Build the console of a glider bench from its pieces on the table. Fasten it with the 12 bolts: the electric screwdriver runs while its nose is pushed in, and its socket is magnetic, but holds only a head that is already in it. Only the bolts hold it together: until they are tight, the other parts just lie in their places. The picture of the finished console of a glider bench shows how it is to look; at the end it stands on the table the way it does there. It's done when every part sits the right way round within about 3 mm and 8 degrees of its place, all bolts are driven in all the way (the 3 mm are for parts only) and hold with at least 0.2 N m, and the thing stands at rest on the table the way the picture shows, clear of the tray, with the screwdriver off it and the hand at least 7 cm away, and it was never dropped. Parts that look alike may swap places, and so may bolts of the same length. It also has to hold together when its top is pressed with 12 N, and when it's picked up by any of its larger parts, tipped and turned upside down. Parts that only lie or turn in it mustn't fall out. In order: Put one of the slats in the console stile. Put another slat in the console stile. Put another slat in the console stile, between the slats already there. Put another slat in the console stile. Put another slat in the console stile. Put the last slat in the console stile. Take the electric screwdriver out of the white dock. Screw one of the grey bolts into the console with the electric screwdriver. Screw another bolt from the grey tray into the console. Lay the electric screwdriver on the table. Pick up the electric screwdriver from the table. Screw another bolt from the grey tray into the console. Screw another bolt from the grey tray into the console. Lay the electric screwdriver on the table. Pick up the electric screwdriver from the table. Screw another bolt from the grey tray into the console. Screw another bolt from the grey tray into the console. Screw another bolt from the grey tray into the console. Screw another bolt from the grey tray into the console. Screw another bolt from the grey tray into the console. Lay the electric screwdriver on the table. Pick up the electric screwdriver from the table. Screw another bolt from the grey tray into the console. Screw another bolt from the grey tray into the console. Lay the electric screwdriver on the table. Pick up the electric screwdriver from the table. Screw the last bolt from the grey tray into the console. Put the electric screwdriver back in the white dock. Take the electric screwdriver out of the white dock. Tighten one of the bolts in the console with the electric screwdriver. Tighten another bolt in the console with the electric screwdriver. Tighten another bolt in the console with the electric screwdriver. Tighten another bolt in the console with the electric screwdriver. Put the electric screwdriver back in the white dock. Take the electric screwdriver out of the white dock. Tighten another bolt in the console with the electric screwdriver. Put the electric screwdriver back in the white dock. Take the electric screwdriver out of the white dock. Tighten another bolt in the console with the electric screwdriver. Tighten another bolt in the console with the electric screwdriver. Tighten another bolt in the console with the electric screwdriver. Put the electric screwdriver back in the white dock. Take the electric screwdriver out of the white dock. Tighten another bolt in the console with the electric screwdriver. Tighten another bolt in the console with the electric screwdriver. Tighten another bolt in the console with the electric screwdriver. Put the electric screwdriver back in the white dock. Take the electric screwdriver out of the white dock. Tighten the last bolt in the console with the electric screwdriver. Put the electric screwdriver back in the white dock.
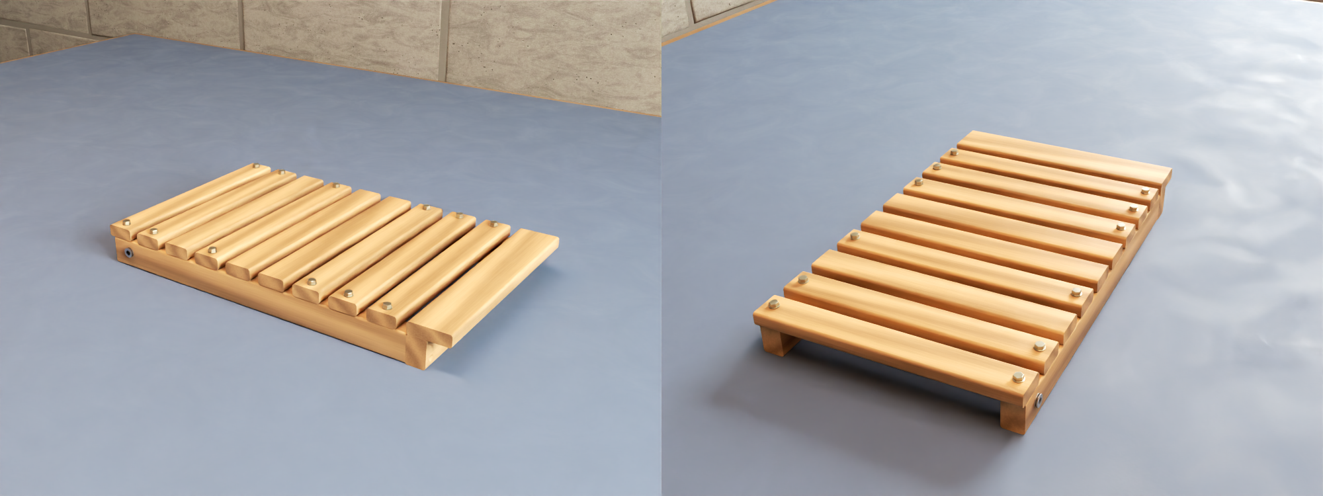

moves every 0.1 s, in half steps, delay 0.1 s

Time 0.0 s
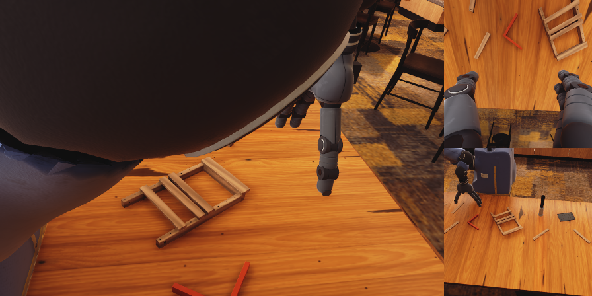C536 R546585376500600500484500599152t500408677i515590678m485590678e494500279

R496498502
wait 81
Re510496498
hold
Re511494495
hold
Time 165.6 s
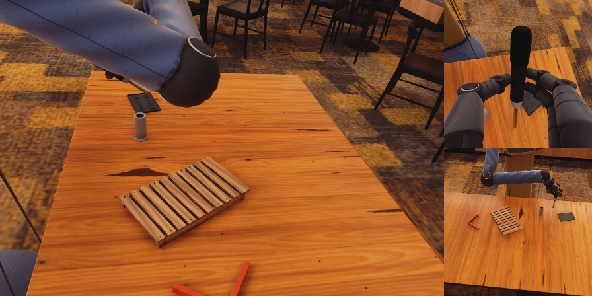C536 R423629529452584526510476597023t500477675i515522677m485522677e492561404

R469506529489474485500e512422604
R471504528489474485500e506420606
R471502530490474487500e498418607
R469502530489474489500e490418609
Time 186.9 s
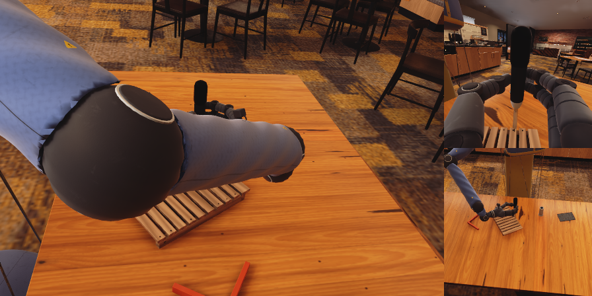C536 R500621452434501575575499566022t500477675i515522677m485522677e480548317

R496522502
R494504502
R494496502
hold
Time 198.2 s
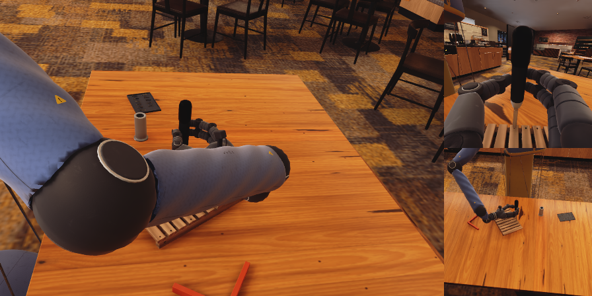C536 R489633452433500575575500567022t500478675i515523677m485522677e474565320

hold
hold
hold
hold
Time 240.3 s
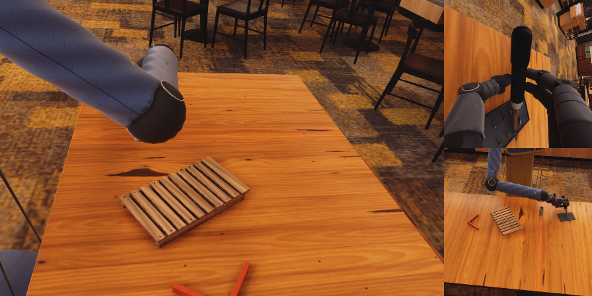C536 R418661552445563555495432573022t500478675i515522677m485522677e477587399

hold
hold
hold
hold
R495496498
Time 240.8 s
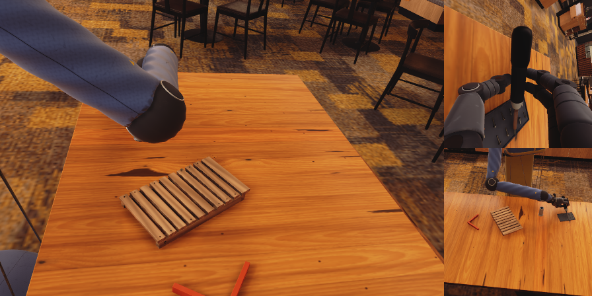C536 R418661552445563555495432573022t500478675i515522677m485522677e477587399

R490496496
R485494495491496495500
R483492496481492491500e518464553
R482490499476490489500t500520491
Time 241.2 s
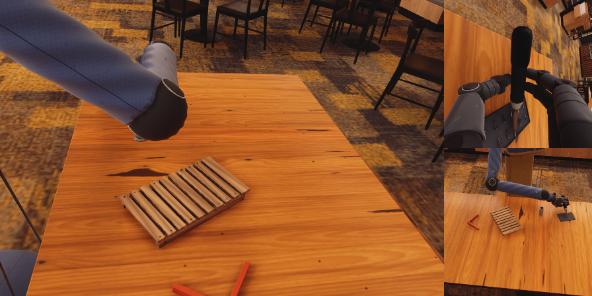C536 R416661551445567551492435576022t500478675i515522677m485522677e477586400

R484492498473488488500
R484490498473486488500
R486490497473488488500
R488492498472488486500
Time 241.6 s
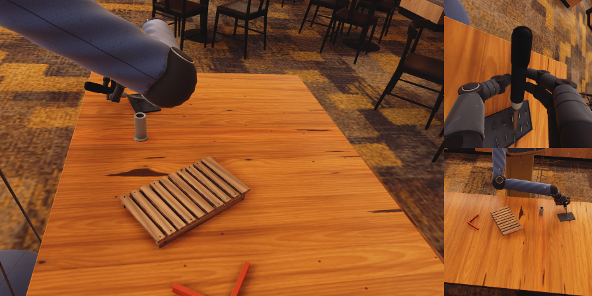C536 R413660550448579532480452585022t500478675i515522677m485522677e480577416

R491492499472488486500
R492492501473488488500
R493492503473488488500e488438601
R494494502480490489500
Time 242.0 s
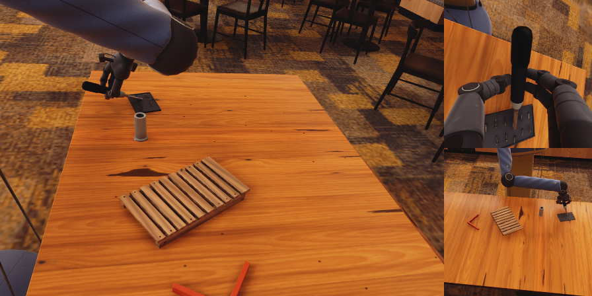C536 R412660550454588512469471591022t500478675i515522677m485522677e479568434

Re497470538
hold
hold
hold
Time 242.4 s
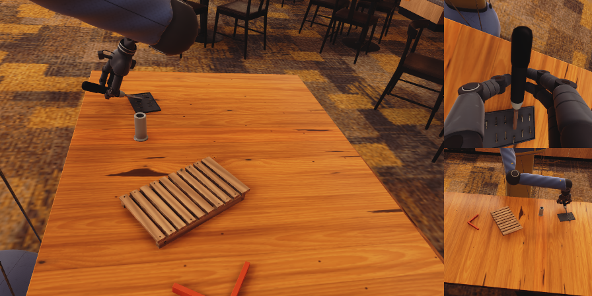C536 R412659550457590505465478591022t500478675i515522677m485522677e479560444

hold
hold
hold
hold
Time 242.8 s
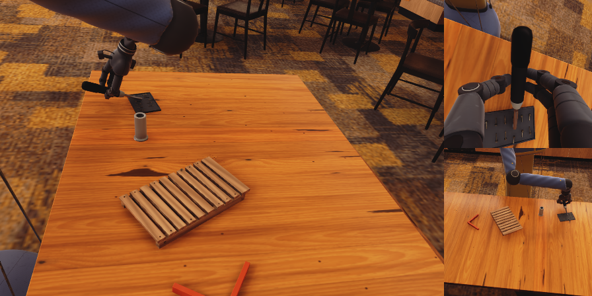C536 R411660550457590505465478591022t500478675i515522677m485522677e478560444

hold
hold
hold
R498496501
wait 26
Rt500519492
hold
R501496502
R509492511500504500500e506478508
R517492519500508500500e511464515
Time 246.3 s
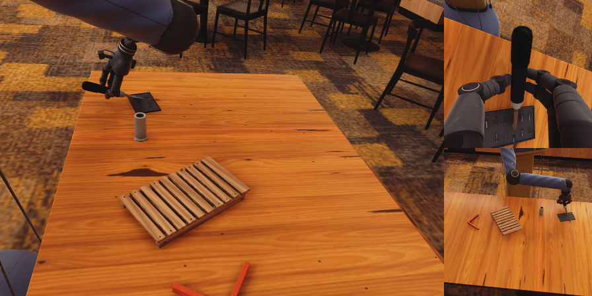C536 R412659551457590505467478592022t500478675i515522677m485522677e479559445

R520500517
R517508510
R510504504
R503498501
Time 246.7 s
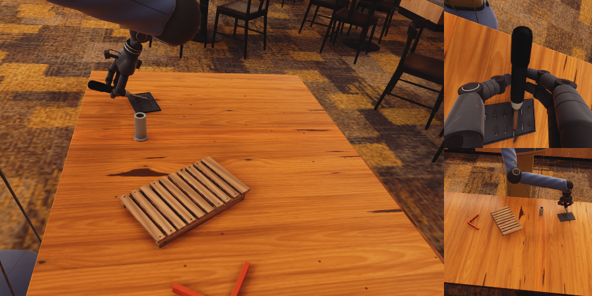C536 R416660553457590506469478592022t500478675i515522677m485522677e480556446

hold
hold
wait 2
R499496503
R501498502
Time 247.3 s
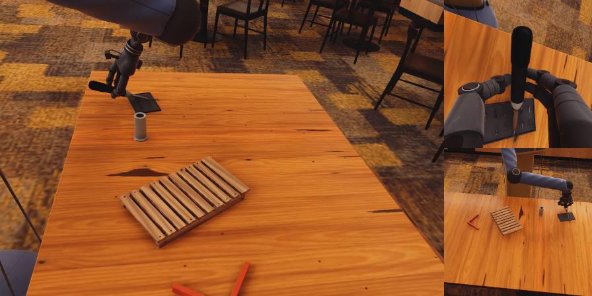C536 R417660553457590506469478592022t500478675i515522677m485522677e480556447

R501500502
R501502502
R501500502
hold
